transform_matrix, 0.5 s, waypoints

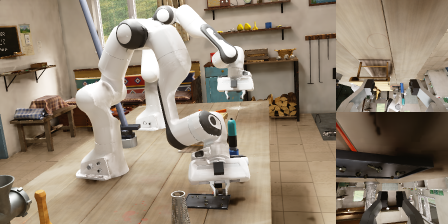R 553 -630 44, 13 -69 -71, 98 19 0, 14. L 531 337 164, -5 -42 -91, 99 -11 0, 60. Camera 720 -1784 579, -26 94 -22, 97 24 -9
right matrix: -0.137 0.982 0.133 0.553 0.694 0.191 -0.694 -0.630 -0.707 -0.003 -0.707 0.044; gripper: 0.014
left matrix: 0.100 0.994 -0.046 0.531 0.903 -0.110 -0.416 0.337 -0.419 0.000 -0.908 0.164; gripper: 0.060

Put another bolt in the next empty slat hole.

right matrix: -0.137 0.982 0.133 0.557 0.694 0.191 -0.694 -0.644 -0.707 -0.003 -0.707 0.025; gripper: 0.011
left matrix: 0.100 0.994 -0.045 0.531 0.903 -0.110 -0.416 0.337 -0.419 0.001 -0.908 0.164
